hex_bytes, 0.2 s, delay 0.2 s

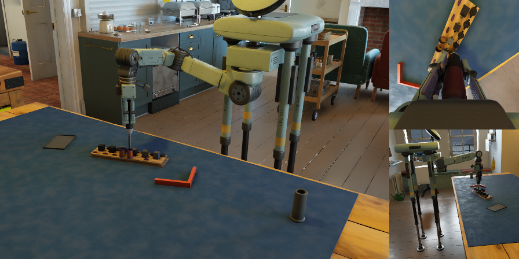R -253 536 1457, -1 100 1, -21 -1 98, 30. Base. Camera 707, 1 37 93, 100 -2 0

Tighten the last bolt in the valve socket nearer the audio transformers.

7997757F37248AF7FDFFF800800800
